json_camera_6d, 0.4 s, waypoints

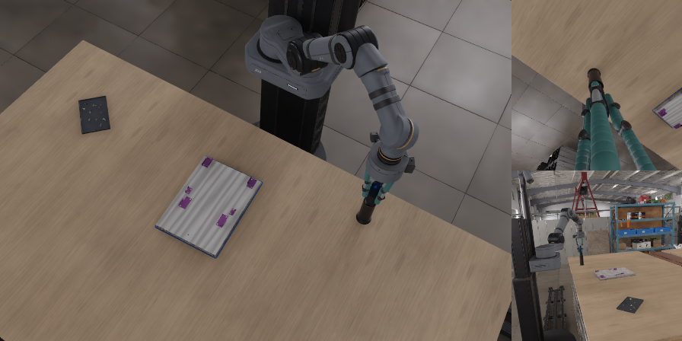R 338 66 1533, -2 53 85, -57 69 -45, 31. Base. Camera 1475, 2 -54 -84
{"arm": {"position": [0.338, 0.066, 1.533], "rotation": [0.819, 0.493, -0.293, -0.574, 0.687, -0.446], "gripper": 0.031}, "base": [0.000, 0.000, 0.000]}

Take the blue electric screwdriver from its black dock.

{"arm": {"position": [0.338, 0.064, 1.530], "rotation": [0.819, 0.491, -0.295, -0.573, 0.687, -0.446], "gripper": 0.010}, "base": [0.000, 0.000, 0.000]}
